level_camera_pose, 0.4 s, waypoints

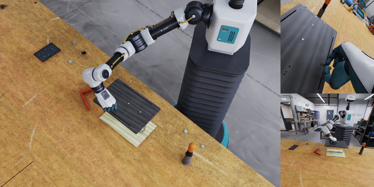R -84 1511 976, 1 100 2, 72 1 -69, 0, tips 17 36 106, 19 54 108, 7 44 67, -10 41 59, -21 40 54. Base. Camera 1703, 4 81 58, 100 -5 0
R479878494501600502572501431000t500500500i500500500m500500500r500500500l500500500 B500500500

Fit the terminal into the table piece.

R485872488496598522557520420000t500503499i500497498m500500501r500500501l500500501
